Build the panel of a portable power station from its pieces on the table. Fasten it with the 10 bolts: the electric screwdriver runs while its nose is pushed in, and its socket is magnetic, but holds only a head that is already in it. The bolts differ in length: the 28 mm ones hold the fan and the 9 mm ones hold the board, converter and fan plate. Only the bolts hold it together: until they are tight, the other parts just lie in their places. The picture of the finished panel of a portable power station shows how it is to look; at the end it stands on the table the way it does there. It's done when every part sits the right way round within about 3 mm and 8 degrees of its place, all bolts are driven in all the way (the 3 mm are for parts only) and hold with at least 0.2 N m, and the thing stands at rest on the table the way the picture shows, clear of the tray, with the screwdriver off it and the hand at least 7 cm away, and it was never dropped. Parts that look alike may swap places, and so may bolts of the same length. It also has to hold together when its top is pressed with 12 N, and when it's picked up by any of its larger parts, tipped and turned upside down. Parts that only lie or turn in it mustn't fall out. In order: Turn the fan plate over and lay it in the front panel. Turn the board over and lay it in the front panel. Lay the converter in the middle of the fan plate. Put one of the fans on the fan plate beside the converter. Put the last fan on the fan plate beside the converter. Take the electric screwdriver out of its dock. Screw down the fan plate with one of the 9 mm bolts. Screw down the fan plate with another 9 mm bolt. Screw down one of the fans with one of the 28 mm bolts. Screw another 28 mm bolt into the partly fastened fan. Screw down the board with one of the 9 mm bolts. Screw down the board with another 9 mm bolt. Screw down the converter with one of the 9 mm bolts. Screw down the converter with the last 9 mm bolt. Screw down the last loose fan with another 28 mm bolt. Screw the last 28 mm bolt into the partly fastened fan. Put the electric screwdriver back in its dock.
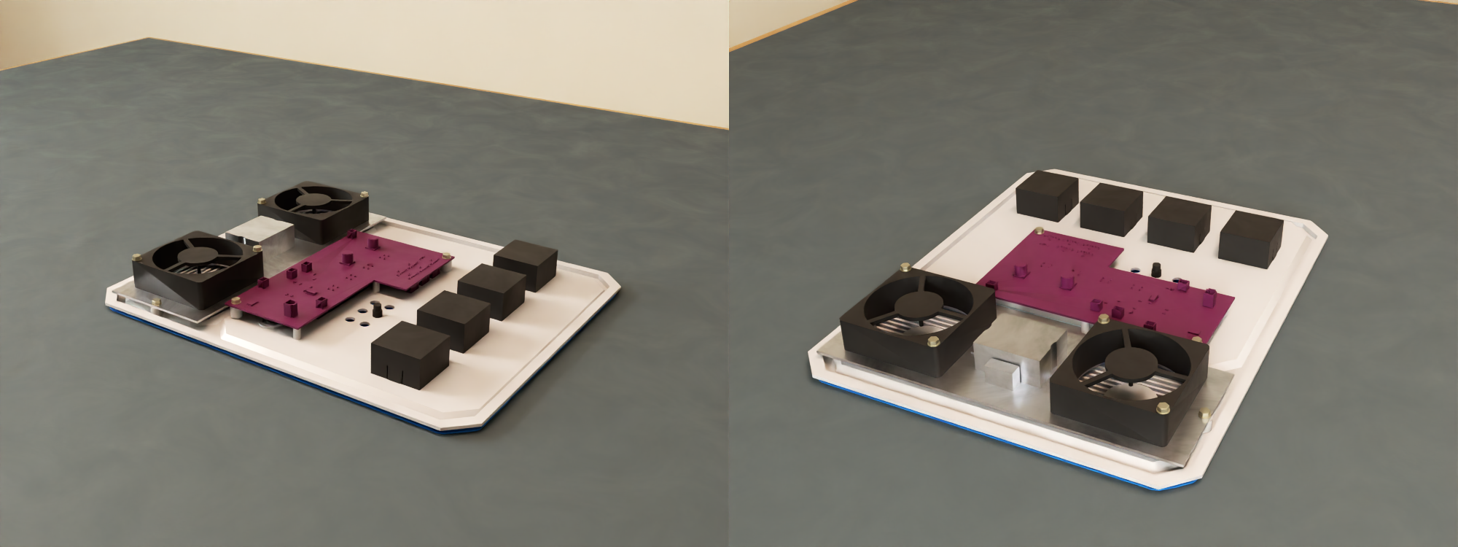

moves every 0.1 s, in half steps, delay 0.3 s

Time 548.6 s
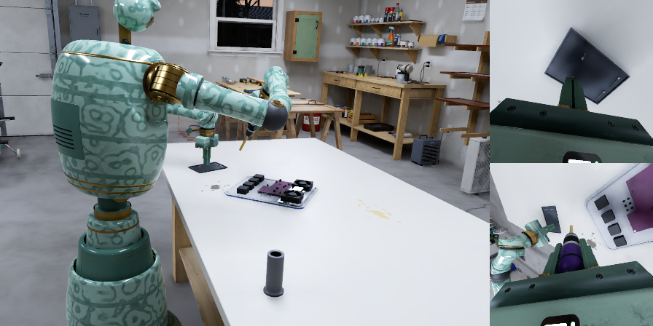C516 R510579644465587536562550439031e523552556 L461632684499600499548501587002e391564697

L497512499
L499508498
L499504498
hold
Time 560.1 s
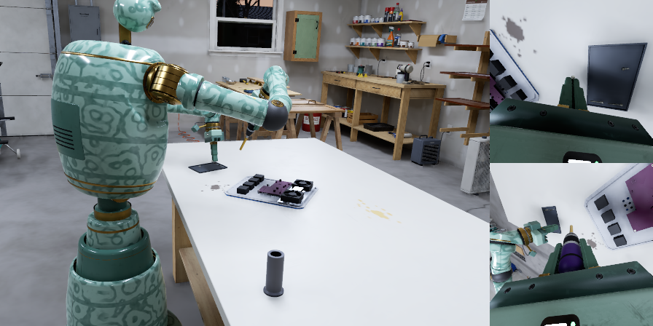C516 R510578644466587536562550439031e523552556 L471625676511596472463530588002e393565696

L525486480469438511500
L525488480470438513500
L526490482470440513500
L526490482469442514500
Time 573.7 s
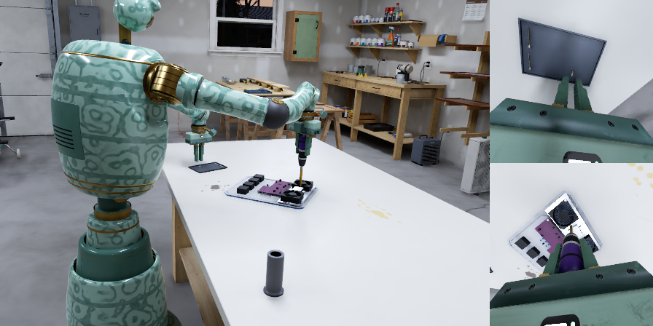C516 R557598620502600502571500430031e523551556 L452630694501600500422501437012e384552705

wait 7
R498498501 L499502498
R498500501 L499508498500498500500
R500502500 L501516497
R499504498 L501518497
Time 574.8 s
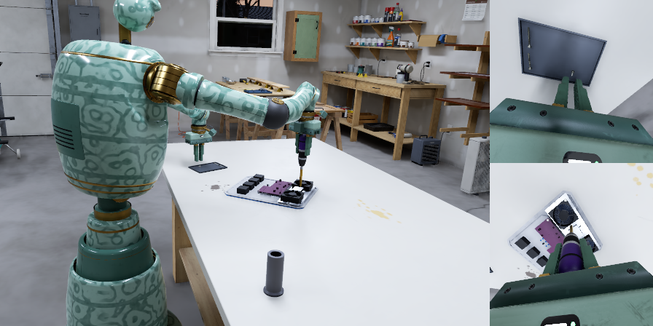C516 R557598620502600502571500430031e523551556 L452630694501600500422501437012e384552705

R497504499 L499518498
R497502499 L498514501
R499500498 L498510501
R498500497 L497508499
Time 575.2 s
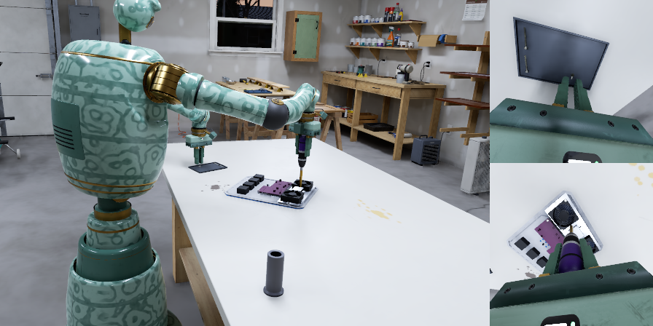C516 R557599620502600502571500430031e523551556 L452634693501600500422500437012e384554704

R498502497 L497506499
R499502498 L498504501
R499502498 L498502501
R499502498 L498502501
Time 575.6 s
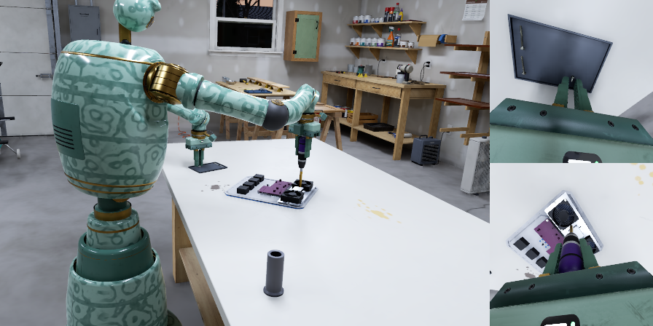C516 R557600620502600502571500430031e523552556 L452636693501600500423501437012e384556704

R499504498
hold
hold
hold
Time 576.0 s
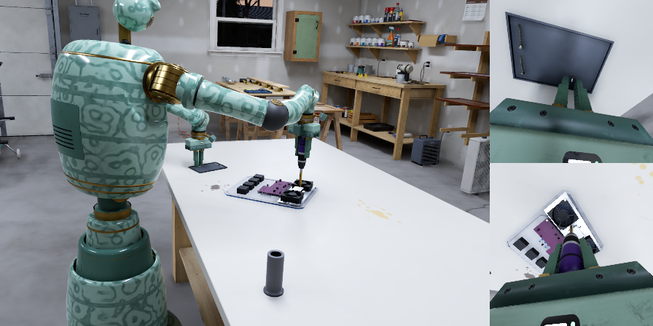C516 R557601620502600502571500430031e523552555 L451637694501600500423501437012e384556704

hold
hold
Le498512497
hold
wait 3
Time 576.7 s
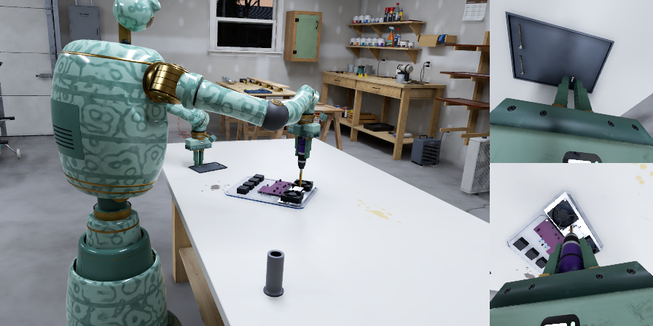C516 R557601620502600502571500430031e523552555 L451637694501600500422501437012e384557703

R500502500
R500500500
R499496498
R499494498
hold
R499496498
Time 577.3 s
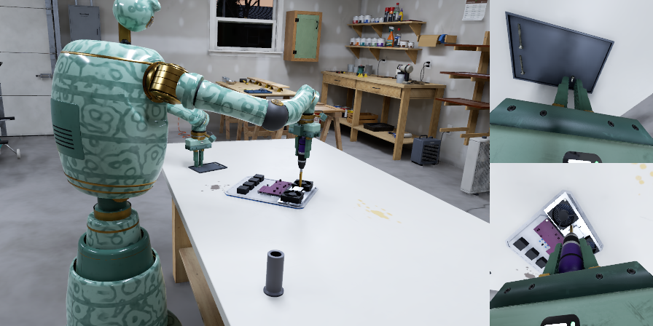C516 R557601620501600502571500430031e523552556 L451637694501600500423501437012e384558703

R499500498
R499502498
R498502501
R498504501
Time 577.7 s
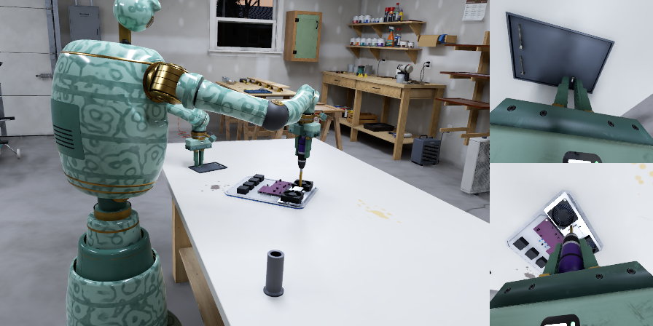C516 R557600620502600502571500430031e523552555 L452637694501600500423501437012e384558703

hold
hold
hold
hold
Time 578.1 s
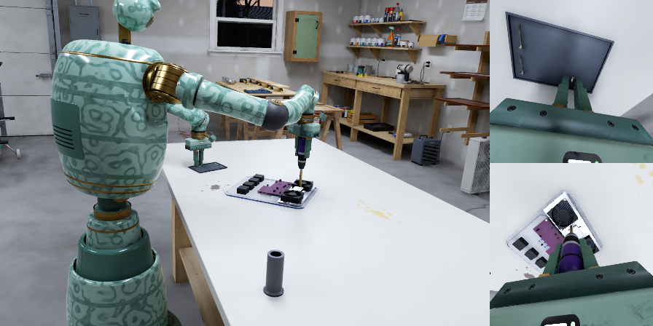C516 R557601620502600501571500430031e523552555 L451637694501600500423501437012e384558703

Re496514501
hold
hold
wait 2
R499502498
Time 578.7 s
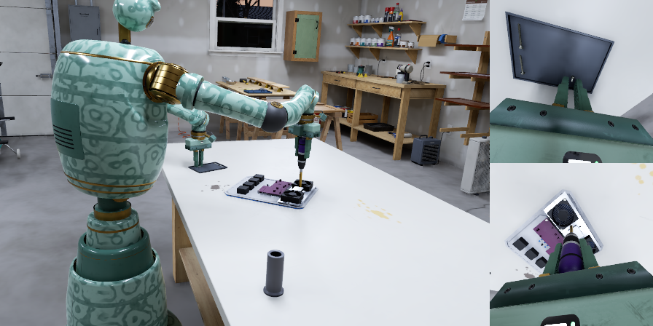C516 R557601620502600501571500430031e523554556 L451637694501600500423501437012e384558703

R499500498
R500498500
R502496499
R502494499
hold
R500498500
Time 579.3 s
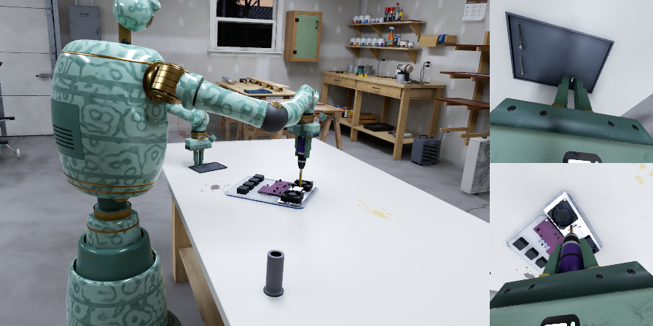C516 R557601620502600501571500430031e523554556 L451637694501600500423501437012e384558703

R498502501
R497502499
R499502498
R499504498
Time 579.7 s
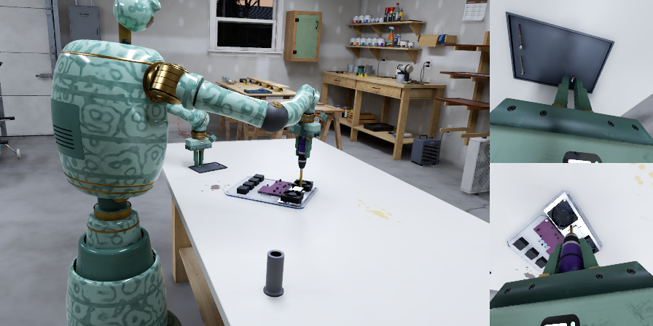C516 R557600620502600502571500430031e523553556 L452637694501600500423501437012e384558703

hold
hold
hold
hold
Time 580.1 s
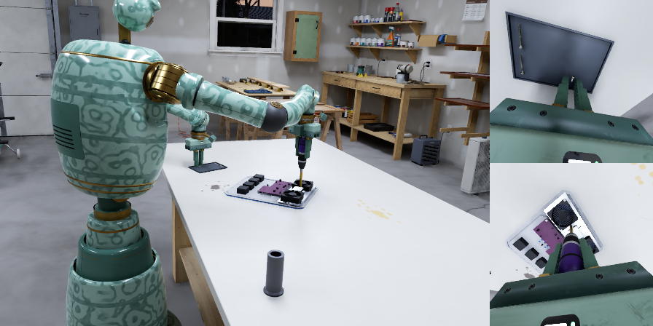C516 R557601620502600502571500430031e523554556 L451637694501600500423501437012e384558703

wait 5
R500500500
R500498500
R497496499
hold
R497494499
R497496499
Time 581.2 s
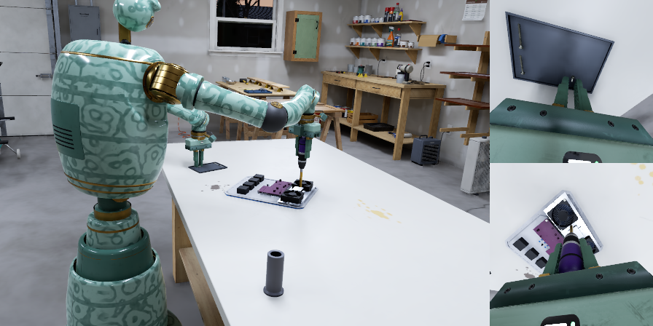C516 R557601620502600501571500430031e523554556 L451637694501600500423501437012e384558703

R497498499
R497502499
R500502500
R500502500
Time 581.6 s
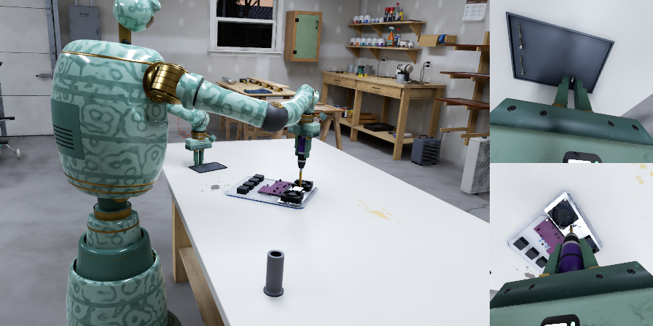C516 R557600620502600502571500430031e523553556 L452637694501600500423501437012e384558703

hold
hold
hold
hold
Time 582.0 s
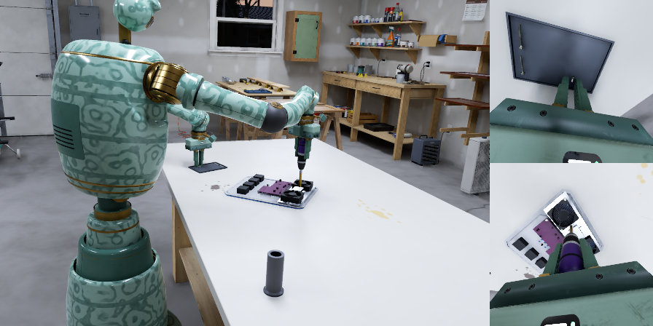C516 R557602620501600501571500430031e522554556 L452637694501600500423501437012e384558703

hold
R497500499
R497504499
R500506500
R500508500
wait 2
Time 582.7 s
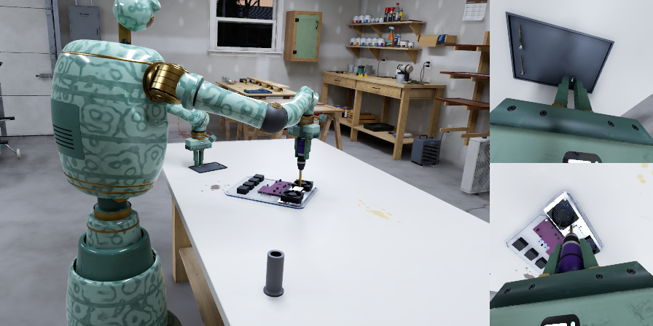C516 R557602620502600501571500430031e522554556 L451637694501600500423501437012e384558703

R500508500
hold
hold
hold
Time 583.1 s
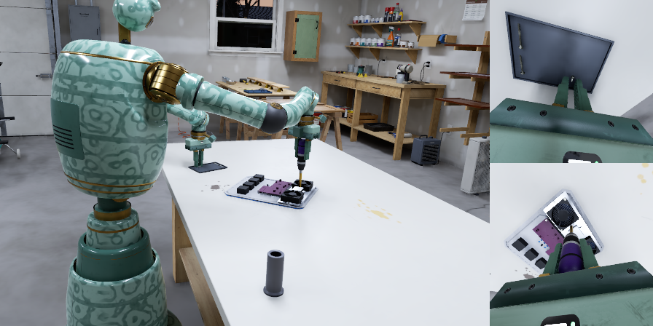C516 R557602620501600501571500430031e522554556 L451637694501600500423501437012e384558703

hold
hold
R497508499
hold
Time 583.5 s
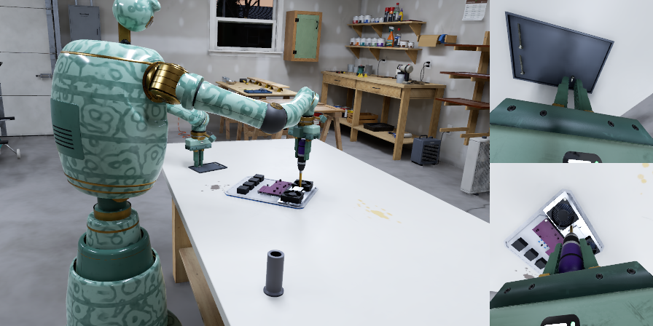C516 R557602620501600501571500430031e522554556 L451637694501600500423501437012e384558703

hold
R500508500
hold
hold
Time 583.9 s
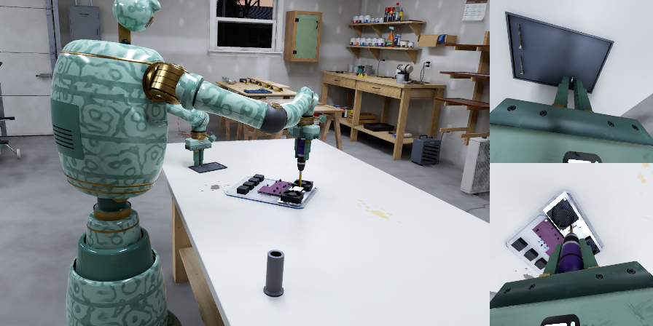C516 R557603620502600502572500430031e522554556 L451637694501600500423501437012e384558703

hold
R498508501
hold
hold
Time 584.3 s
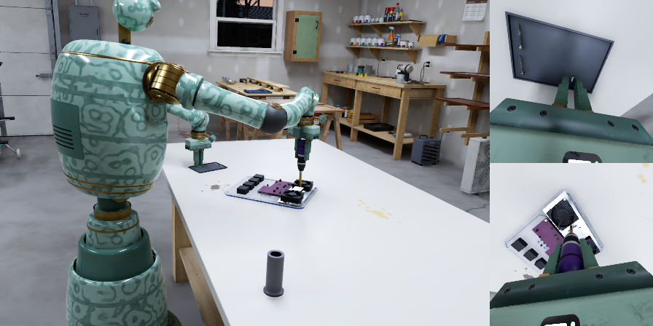C516 R557603620501600501571500430031e522555556 L451637694501600500423501437012e384558703

hold
R498508501
hold
hold
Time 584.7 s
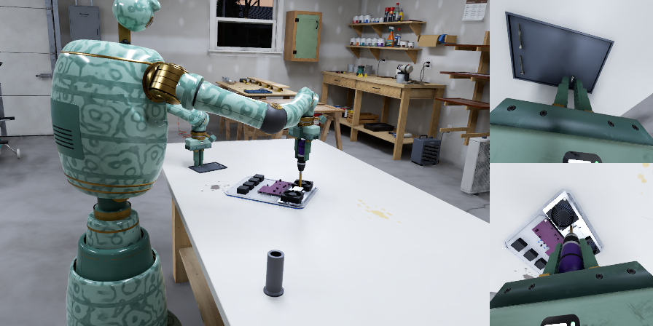C516 R557603620502600501571500430031e522555556 L451637694501600500423501437012e384558703

R498508501
hold
hold
R500510500
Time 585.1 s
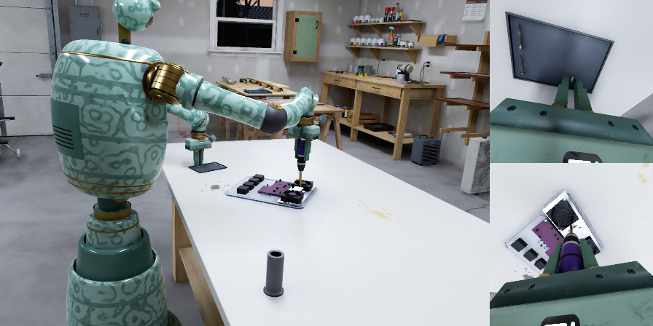C516 R557603620502600501571500430031e522555556 L451637694501600500423501437012e384558703

hold
R498508501
hold
hold
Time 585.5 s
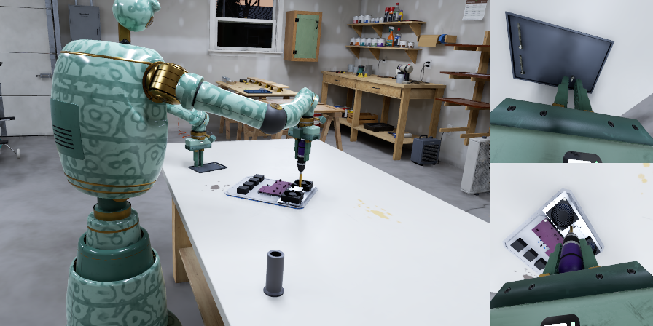C516 R557603620501600501571500430031e522555556 L451637694501600500423501437012e384558703

hold
hold
hold
R498508501
